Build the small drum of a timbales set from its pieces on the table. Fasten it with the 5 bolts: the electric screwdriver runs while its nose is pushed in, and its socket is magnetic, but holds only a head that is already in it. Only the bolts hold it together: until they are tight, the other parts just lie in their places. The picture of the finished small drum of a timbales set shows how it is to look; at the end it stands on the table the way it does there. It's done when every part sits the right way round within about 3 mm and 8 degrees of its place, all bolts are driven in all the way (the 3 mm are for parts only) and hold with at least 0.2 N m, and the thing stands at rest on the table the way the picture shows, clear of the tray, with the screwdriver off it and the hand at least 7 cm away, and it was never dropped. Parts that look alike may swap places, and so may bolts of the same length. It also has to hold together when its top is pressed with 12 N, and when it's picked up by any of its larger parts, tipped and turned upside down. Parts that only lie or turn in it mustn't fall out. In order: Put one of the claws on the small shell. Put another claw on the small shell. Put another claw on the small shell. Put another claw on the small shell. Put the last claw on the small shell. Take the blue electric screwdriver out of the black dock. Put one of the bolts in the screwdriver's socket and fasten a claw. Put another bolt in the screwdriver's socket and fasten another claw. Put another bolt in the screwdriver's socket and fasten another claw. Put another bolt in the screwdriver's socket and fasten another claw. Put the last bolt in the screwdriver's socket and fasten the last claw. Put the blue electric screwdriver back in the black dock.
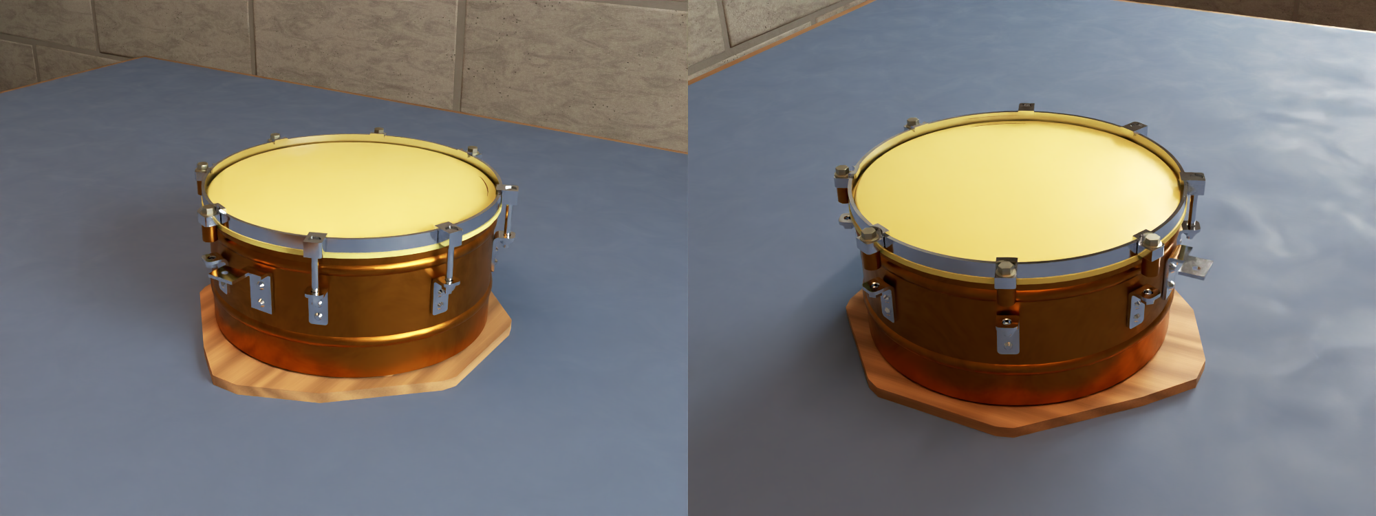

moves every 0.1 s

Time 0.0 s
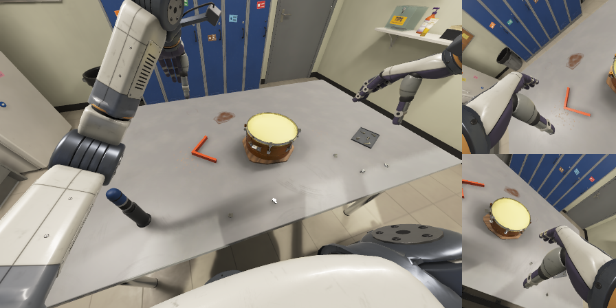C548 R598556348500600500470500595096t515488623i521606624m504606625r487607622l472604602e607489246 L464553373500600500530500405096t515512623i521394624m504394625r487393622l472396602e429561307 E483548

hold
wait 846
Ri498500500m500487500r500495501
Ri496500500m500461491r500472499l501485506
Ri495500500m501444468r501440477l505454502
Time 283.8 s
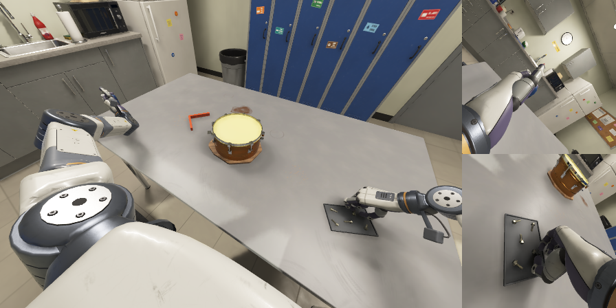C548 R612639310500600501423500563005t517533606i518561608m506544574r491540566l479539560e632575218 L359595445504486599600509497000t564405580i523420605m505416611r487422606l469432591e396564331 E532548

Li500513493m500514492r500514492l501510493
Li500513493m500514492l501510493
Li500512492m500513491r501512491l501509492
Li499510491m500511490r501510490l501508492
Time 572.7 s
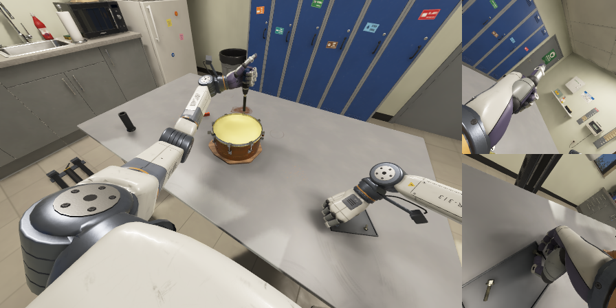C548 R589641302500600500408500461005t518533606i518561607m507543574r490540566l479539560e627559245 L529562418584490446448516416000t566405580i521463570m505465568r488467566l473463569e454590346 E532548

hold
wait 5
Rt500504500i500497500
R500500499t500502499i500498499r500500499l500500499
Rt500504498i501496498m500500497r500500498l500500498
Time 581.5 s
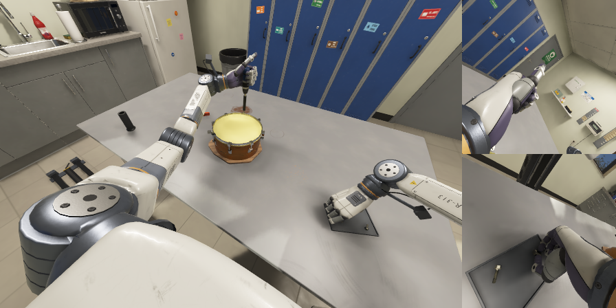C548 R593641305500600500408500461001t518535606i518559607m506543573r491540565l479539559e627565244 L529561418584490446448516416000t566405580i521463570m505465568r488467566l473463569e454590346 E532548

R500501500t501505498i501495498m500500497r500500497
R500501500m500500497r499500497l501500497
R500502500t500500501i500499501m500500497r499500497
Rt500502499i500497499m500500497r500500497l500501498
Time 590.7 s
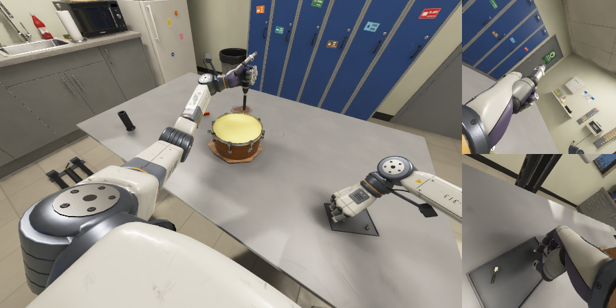C548 R593636305500600500408500461000t519540605i519553607m506545563r490543556l478542551e627566242 L529561418584490446448516416000t566405580i521463570m505465568r488467566l473463569e454590347 E532548

R500496500 L500496499
R499490500 L501490498
R497485503497503502500 L504483491500499501500
R495482509493508506500 L510477480500497501500
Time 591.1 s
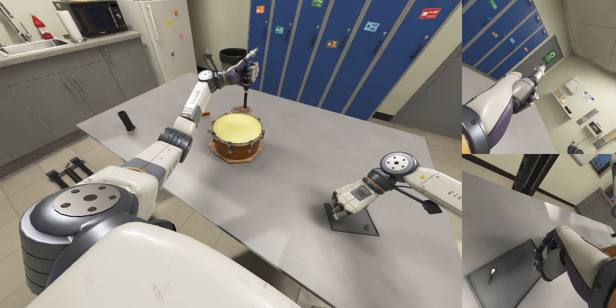C548 R592632306497600497407496464000t519540605i519553607m506545563r490543556l478542551e628565242 L530556415584490447449516415000t566405580i521463570m505465568r488467566l473463569e453590346 E532548

R493483514489511509500 L515477470501496500500
R492486515487513511500 L519477463501495500500
R491489516486514512500 L521478459500495500500
R491489517486514512500 L521478457500495500500
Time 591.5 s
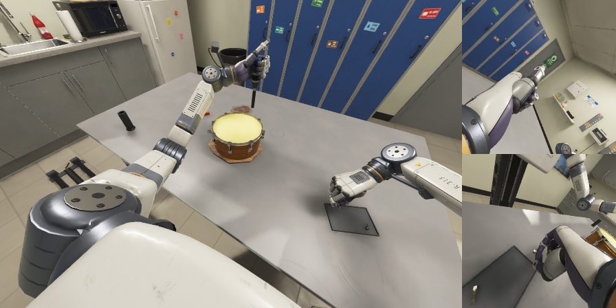C548 R588626312479596480404476485000t519540605i519553607m506545563r490543556l478542551e624567250 L538546400588490454455516412000t566405580i521463570m505465568r488467566l473463569e447598342 E532548

R490490518486514512500 L521479457500496500500i500500496e482502495
R490491518486514512500 L522480457500496500500
R489491518486514511500 L522480457500496501500
R489491518486514511500 L522480455501496501500m500498494
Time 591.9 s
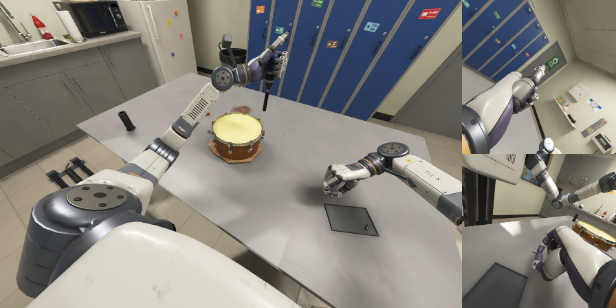C548 R583621319457584468410459512000t519540605i519553607m506545563r490543556l478542551e618572257 L548538382591491460461516409000t566405580i521463569m505465567r488467566l473463569e440597341 E532548

R488490518486514512500 L521479454501495500500e502495503
R488492518487514512500 L521479456500495500500
R488493518487514511500 L521481460500496500500
R488492517486514511500 L519484466500496501500
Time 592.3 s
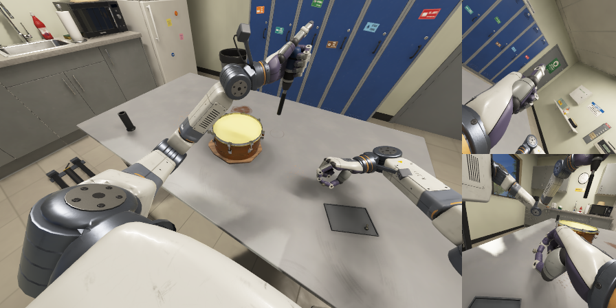C548 R577617327437568463423450539000t519540605i519553607m506545563r490543556l478542551e612577262 L557531364593490466467516407000t566405580i521463569m505465567r488468566l473463569e446598341 E532548

R487492517486514512500 L515487473500497501500
R487491518486514512500 L509490481500498500500
R487492518486515512500 L505494488500499500500
R487492518486515512500 L503496493
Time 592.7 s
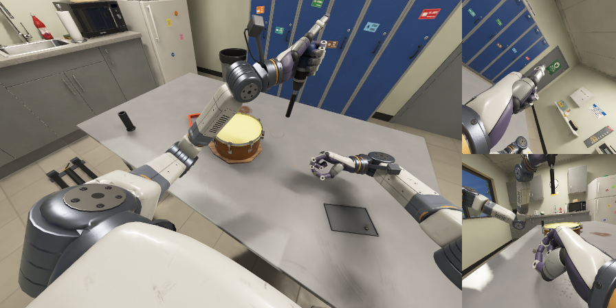C548 R570613335419547466443449564000t519540605i519553607m506545563r490543556l478542551e610581263 L561527356594490468470516406000t566405580i521463569m505465567r488468565l473463569e456601340 E532548

R487492517486514512500 L502497496
R487492518487514511500 L501499497
R486492517486515511500
R486491517486515512500
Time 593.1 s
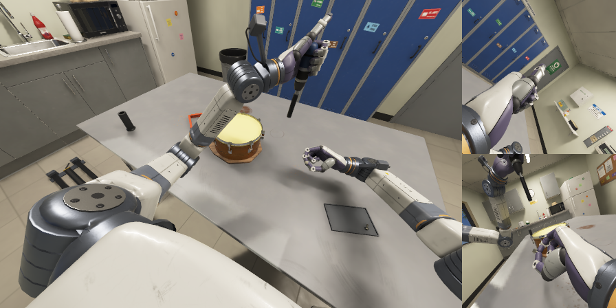C548 R564608343406526477467457584000t519540605i519553607m506545563r490543556l478542551e611585259 L561527356594490468470516406000t566405580i521463569m505465567r488468565l473463569e457601340 E532548

R487492516486515512500
R486492515487515512500 L500499500500499501500
R485492515487514511500
R486492515487514511500
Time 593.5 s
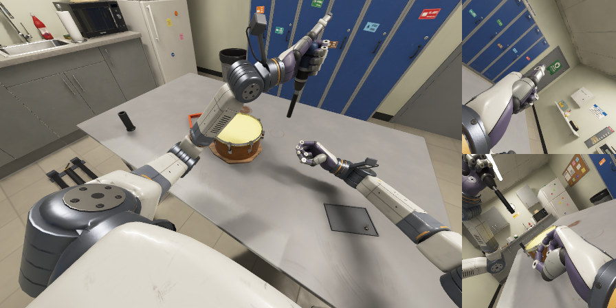C548 R558604351400507493492471595000t519540605i519553607m506545563r490543556l478542551e613589254 L561527356595491469471515406000t566405580i521463569m505465567r488468565l473463569e458601340 E532548

R486492515487513511500
R486493515487513511500t501513493i503486489
R485493514488513510500
R484493513489512509500
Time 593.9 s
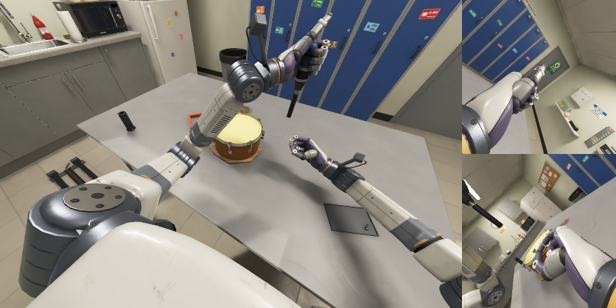C548 R552600358401491513513490599000t519541605i519553607m506545563r490543556l478542551e613592250 L561527356595491469471515406000t566405580i521463569m505465567r488468565l473463569e458601340 E532548

R484494512491510508500
R484496509494506505500
R487497506497503502500
R492498504
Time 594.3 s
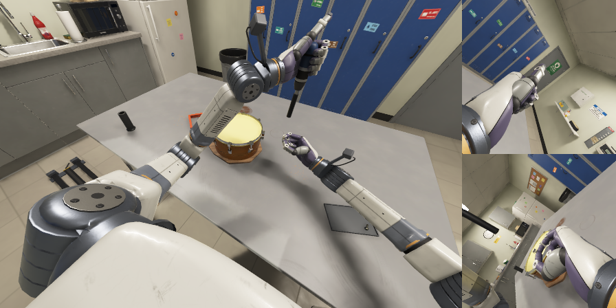C548 R546599362403487521522498598000t519541605i519553607m506545563r490543556l478542551e611595251 L561527356595491469471515406000t566405580i521463569m505465567r488468565l473463569e458601340 E532548

R494500502
R496500501
hold
hold
R500500500
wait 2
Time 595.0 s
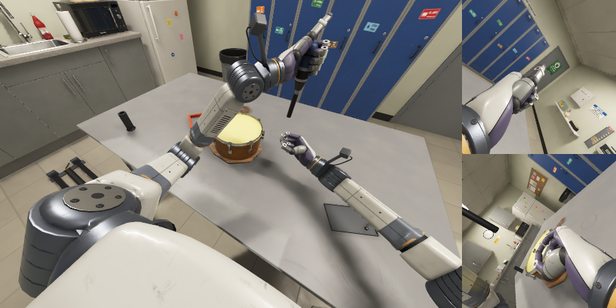C548 R545599362403487521522498598000t519540605i519553607m506545563r490543556l478542551e610596252 L561527356595491469471515406000t566405580i521463569m505465567r488468565l473463569e458601340 E532548

hold
hold
hold
hold
hold
hold
hold
hold
hold
hold
hold
hold
hold
hold
hold
hold
hold
hold
hold
hold
hold
hold
hold
hold
hold
hold
hold
hold
hold
hold
hold
hold
hold
hold
hold
hold
hold
hold
Rt501512493
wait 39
Ri503486488
hold
L500509501500499500500
L500524504499496500500
L500533505499495500500
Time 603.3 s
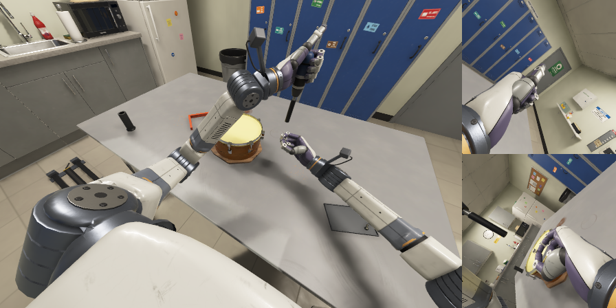C548 R545599362403487521522498598000t519540605i519553607m506545563r490543556l478542551e610596252 L561533357596490473474515404000t566405580i521463569m505465567r488468565l473463569e457605337 E532548

L500533504499495500500
L500529503499496500500
L501522502
L501514502
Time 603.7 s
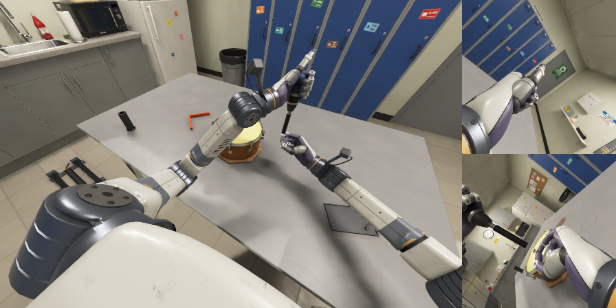C548 R545599362403487521522498598000t519540605i519553607m506545563r490543556l478542551e610596252 L561544358597489477478514403000t566405580i521463569m505466567r488468565l473463569e455613330 E532548

L500509501
L500505500
L500502499500499501500
L500501499
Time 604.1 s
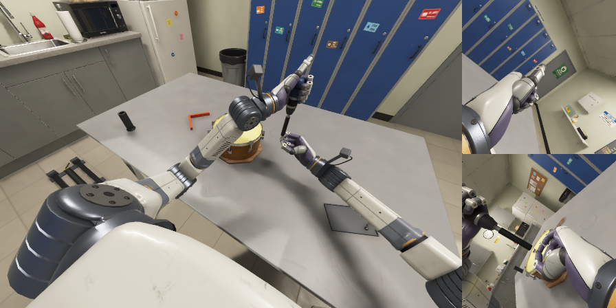C548 R545599362403487521522498598000t519540605i519553607m506545563r490543556l478542551e610596252 L561547359597490478479513403000t566405580i521463569m505466567r488468565l473463569e454615328 E532548

hold
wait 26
Rt500512494
hold
hold
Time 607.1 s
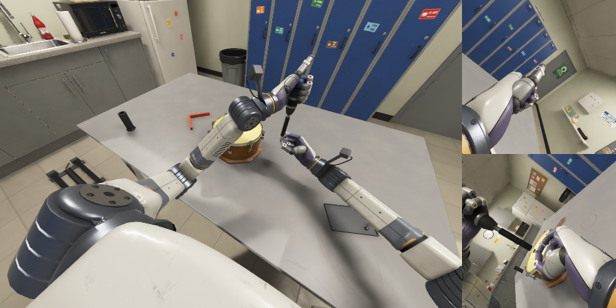C548 R545599362403487521522498598000t518541605i519553607m506545563r490543556l478542551e610596252 L561547359597490478479513403000t566405580i521463569m505466567r488468565l473463569e454615328 E532548

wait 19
Rt501512494
hold
hold
hold
L500500499
L500501499
L500501499
L500501499
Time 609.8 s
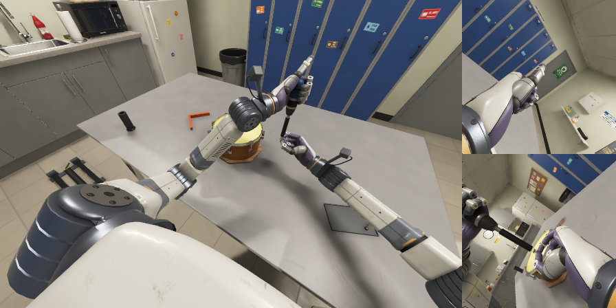C548 R545599362403487521522498598000t518541605i519553607m506545563r490543556l478542551e610596252 L561547358597490478479513403000t566405580i521463569m505466567r488468565l473463569e454615328 E532548

L500501499
L500502499
hold
L500501500
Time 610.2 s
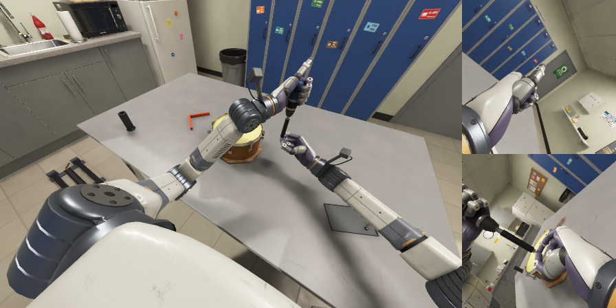C548 R545599362403487521522498598000t518541605i519553607m506545563r490543556l478542551e610596252 L561548358597490478479513403000t566405580i521463569m505466567r488468565l473463569e454616327 E532548

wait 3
L500500499
hold
L501500500
hold
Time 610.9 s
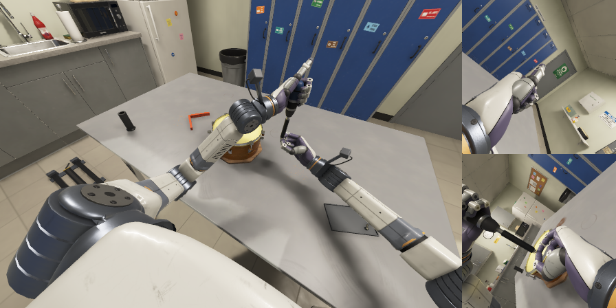C548 R545599362403487521522498598000t518541605i519553607m506545563r490543556l478542551e610596252 L562549358597490478479513403000t566405580i521463569m505466567r488468565l473463569e454616327 E532548

L499500501
Le495497503
L499499499
L500499498
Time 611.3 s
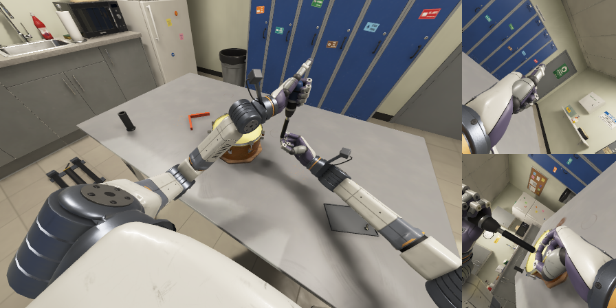C548 R545599362403487521522498598000t518541605i519553607m506545563r490543556l478542551e610596252 L561549358597489478479513403000t566405580i521463569m505466567r488468565l473463569e453616327 E532548

hold
L501500499
L501499500
L500499501
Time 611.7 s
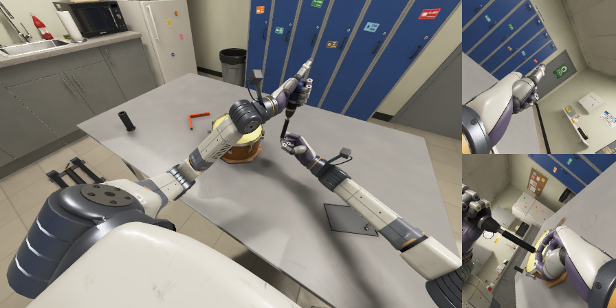C548 R545599362403487521522498598000t518541605i519553607m506545563r490543556l478542551e610596252 L562549358597490478479514403000t566405580i521463569m505466567r488468565l473463569e453616327 E532548

L499499500
hold
hold
hold
L500500499
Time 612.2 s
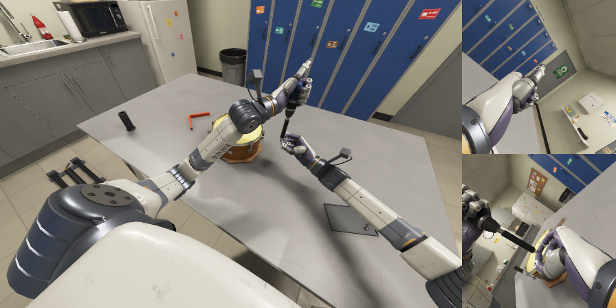C548 R545599362403487521522498598000t518541605i519553607m506545563r490543556l478542551e610596252 L561549358597489478479513403000t566405580i521463569m505466567r488468565l473463569e453616327 E532548

hold
L500500500
hold
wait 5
Rt501508496i502490492
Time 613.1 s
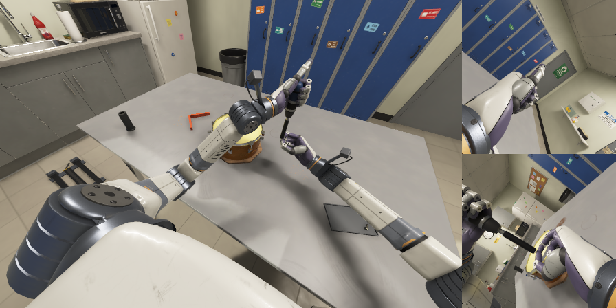C548 R545599362403487521522498598000t519541605i519553607m506545563r490543556l478542551e610596252 L561549358597489478479513403000t566405580i521463569m505466567r488468565l473463569e453616327 E532548

Rt500502499i500497498
Rt500498500i500501500
Rt500496500i500504500
Rt500494501i500507500m500500501r500500501l500500501
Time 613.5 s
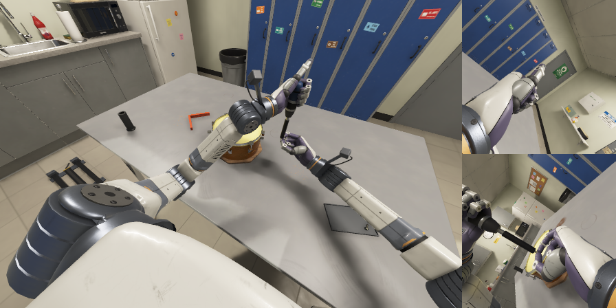C548 R545599362403487521522498598000t519538605i519555607m506545563r490543556l478542551e610596252 L561549358597489478479514403000t566405580i521463569m505466567r488468565l473463569e453616327 E532548

Rt499490501i499511500m500499505r500499502l500500503
Ri499508500m500500506r500498506l500499503
Rm500500506r500499504l501498505
Rm500500506
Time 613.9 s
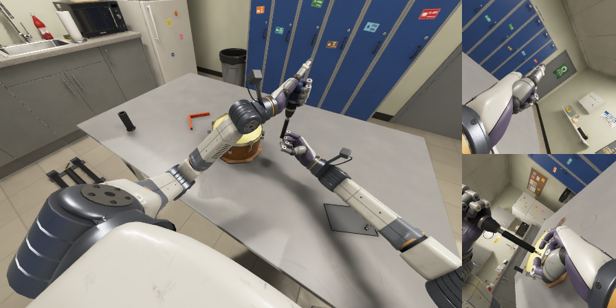C548 R545599362403487521522498598011t518529606i518565607m506544569r490541561l478540555e610596252 L561549358597490478479513403000t566405580i521463569m505466567r488468565l473463569e453616327 E532548

Rm500499505r500498503l500500503
Rr500498503l500500502
Rr500499503l500500502
Rm500500501
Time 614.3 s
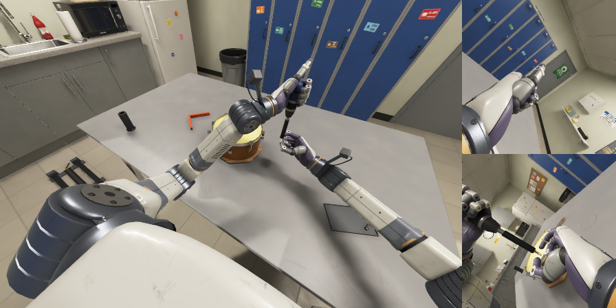C548 R545599362403487521522498598011t518529606i518565607m506543574r490540565l478540559e610596252 L561549358597490478479513403000t566405580i521463569m505466567r488468565l473463569e453616327 E532548

Rr500501501
Rr500501501l501499501
hold
hold
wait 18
